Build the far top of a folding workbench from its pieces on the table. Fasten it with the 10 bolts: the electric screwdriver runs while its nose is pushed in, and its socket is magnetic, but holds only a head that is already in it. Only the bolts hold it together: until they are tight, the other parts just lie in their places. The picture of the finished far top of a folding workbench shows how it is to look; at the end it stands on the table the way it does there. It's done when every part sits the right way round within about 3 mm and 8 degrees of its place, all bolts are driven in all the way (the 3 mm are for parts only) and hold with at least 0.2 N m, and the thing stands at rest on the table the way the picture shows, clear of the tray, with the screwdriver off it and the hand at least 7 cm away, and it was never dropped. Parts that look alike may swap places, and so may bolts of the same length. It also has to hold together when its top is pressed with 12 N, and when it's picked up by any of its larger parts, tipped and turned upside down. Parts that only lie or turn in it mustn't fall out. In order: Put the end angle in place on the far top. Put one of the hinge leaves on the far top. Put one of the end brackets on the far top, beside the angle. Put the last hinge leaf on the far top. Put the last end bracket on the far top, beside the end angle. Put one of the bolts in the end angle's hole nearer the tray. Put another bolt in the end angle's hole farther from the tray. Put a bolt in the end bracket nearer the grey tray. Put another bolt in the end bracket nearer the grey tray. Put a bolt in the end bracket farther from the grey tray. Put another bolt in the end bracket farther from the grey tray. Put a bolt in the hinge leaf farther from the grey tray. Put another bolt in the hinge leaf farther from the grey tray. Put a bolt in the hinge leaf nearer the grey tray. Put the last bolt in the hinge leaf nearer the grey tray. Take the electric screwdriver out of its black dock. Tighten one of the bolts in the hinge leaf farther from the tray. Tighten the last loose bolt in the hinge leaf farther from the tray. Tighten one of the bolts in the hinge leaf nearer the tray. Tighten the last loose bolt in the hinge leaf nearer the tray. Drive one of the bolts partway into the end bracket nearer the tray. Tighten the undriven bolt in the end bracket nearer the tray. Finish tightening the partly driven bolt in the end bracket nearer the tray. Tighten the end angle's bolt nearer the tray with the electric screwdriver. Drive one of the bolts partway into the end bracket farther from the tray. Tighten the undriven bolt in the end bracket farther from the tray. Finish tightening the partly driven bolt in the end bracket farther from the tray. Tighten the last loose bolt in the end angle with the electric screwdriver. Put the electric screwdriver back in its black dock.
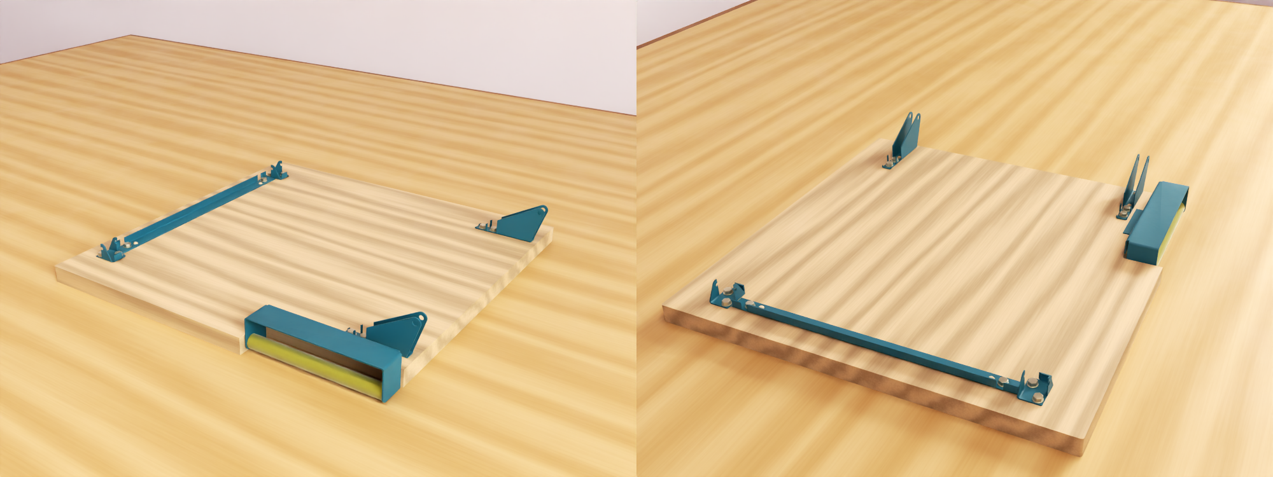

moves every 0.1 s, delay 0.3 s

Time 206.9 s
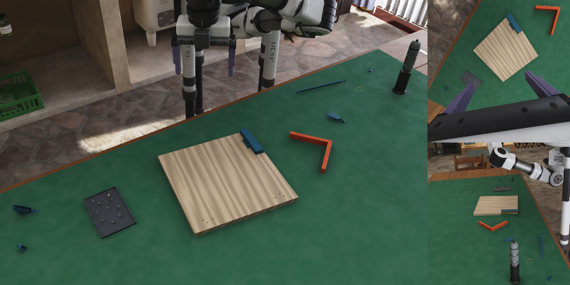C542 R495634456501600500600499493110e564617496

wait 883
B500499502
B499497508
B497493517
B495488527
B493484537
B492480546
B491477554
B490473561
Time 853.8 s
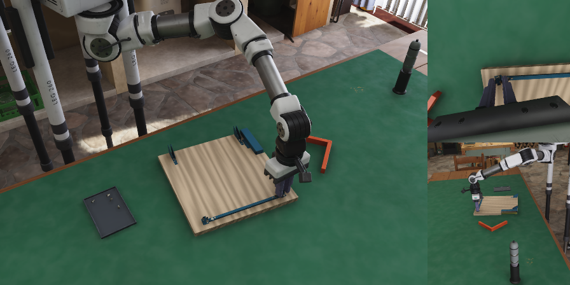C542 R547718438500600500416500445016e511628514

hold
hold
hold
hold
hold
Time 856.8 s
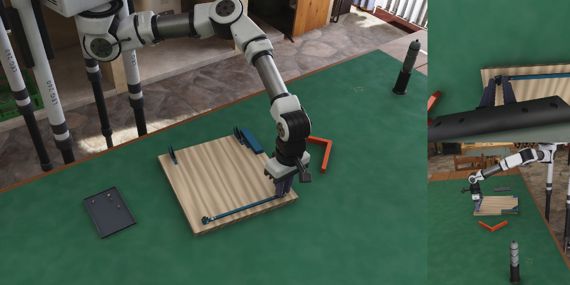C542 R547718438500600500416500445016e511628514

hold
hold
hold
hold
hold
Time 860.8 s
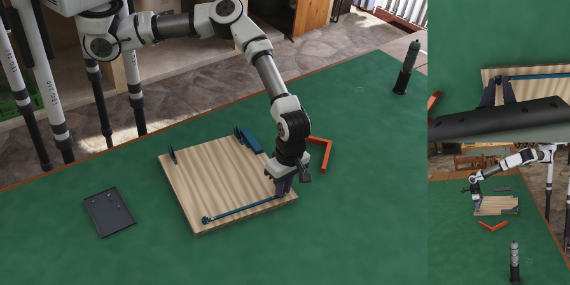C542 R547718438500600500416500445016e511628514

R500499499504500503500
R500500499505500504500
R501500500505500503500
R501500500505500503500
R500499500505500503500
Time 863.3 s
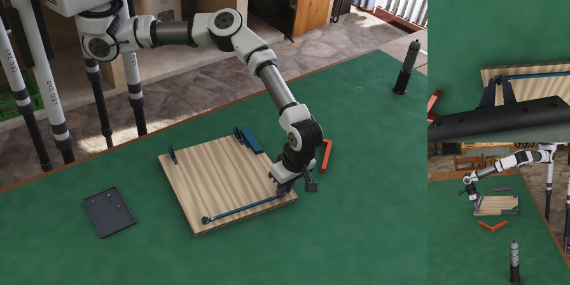C542 R548717438491599513417499445016e510632504

hold
hold
hold
hold
hold
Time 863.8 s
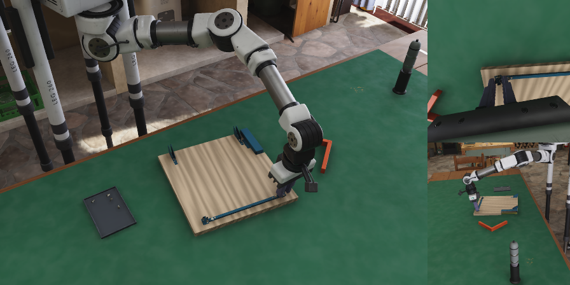C542 R548717438491599513417499445016e510632504

hold
hold
hold
hold
hold
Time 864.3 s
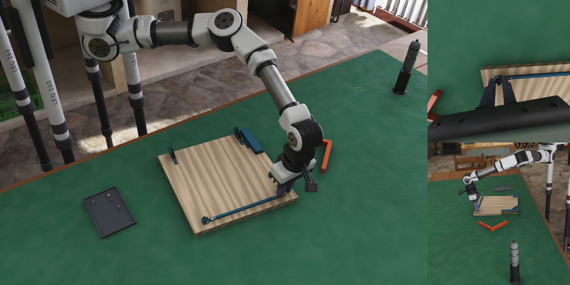C542 R548717438491599513417499445016e510632504

hold
hold
hold
hold
hold
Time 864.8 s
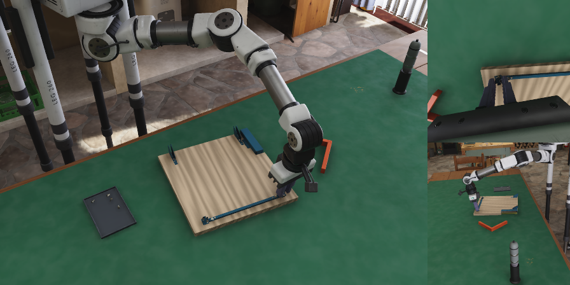C542 R548717438491599513417499445016e510632504

hold
hold
hold
hold
hold
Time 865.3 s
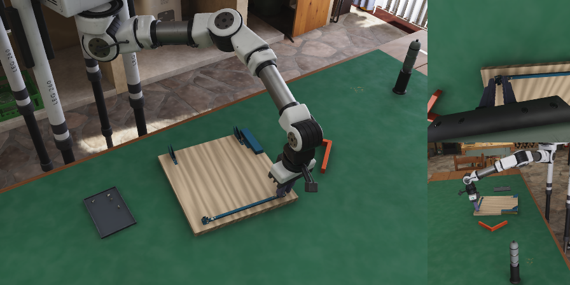C542 R548717438491599513417499445016e510632504

hold
hold
hold
hold
hold
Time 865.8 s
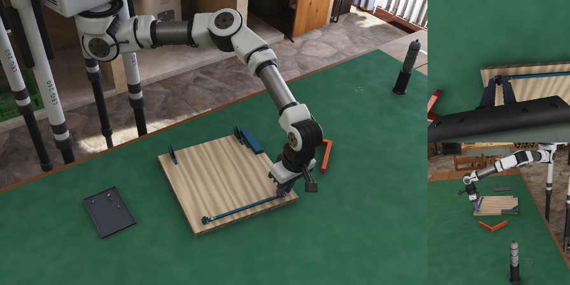C542 R548717438491599513417499445016e510632504

hold
hold
hold
hold
hold
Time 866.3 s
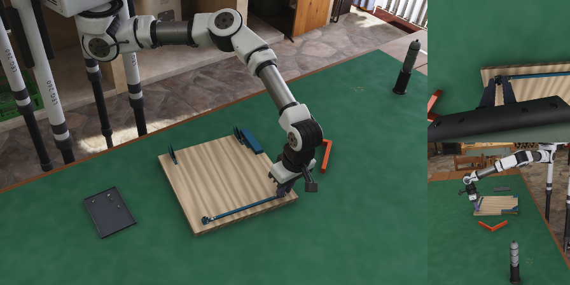C542 R548717438491599513417499445016e510632504

hold
hold
hold
hold
hold
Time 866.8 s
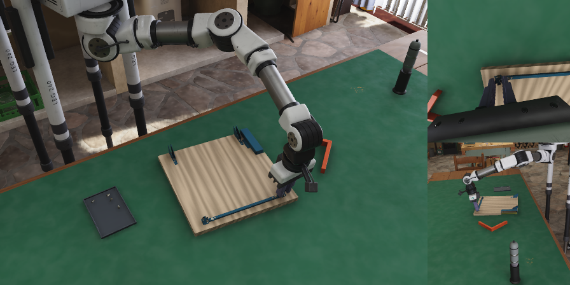C542 R548717438491599513417499445016e510632504

hold
hold
hold
R500500499502500501500
R500500499503500502500
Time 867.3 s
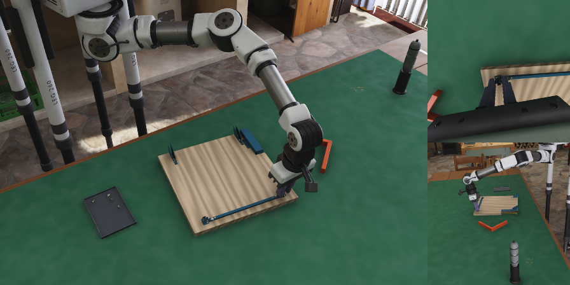C542 R548717438491599513417499445016e510632504

R500501499504500503500
R500500500504500503500
R500500500504500503500
R501500500505500502500
R501500500505500502500
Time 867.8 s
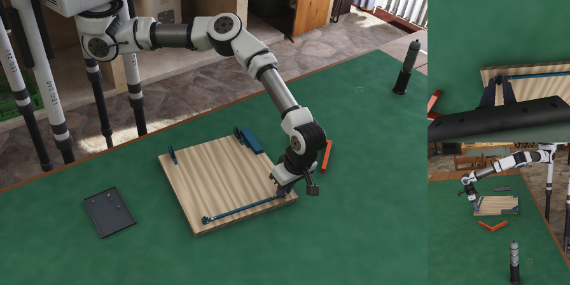C542 R548717438488598517417499445016e510633501

R500500499504500502500
hold
hold
hold
hold
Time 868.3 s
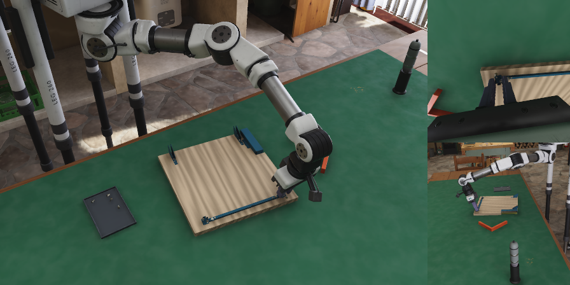C542 R548717437484596525417500445016e508637495

hold
hold
hold
hold
hold
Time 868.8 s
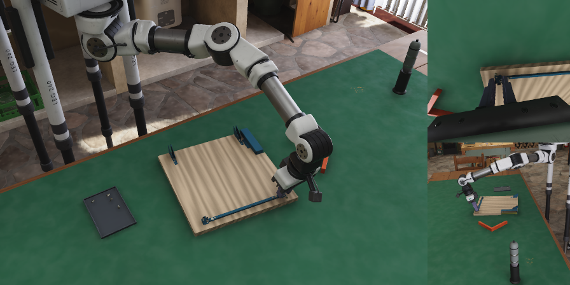C542 R548717437484596525417500445016e508637495

hold
hold
hold
hold
hold
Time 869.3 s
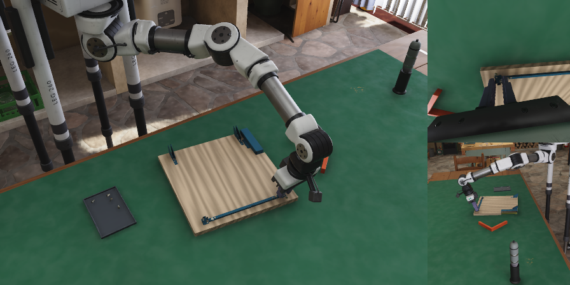C542 R548717437484596525417500445016e508637495

hold
hold
hold
hold
hold
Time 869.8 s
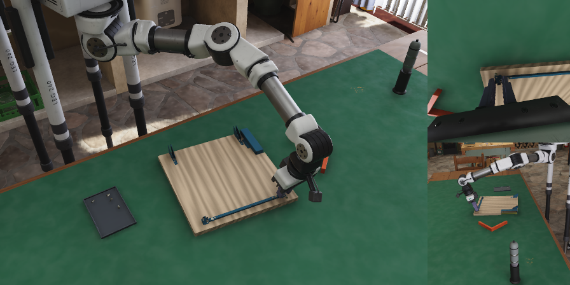C542 R548717437484596525417500445016e508637495

hold
hold
hold
hold
hold
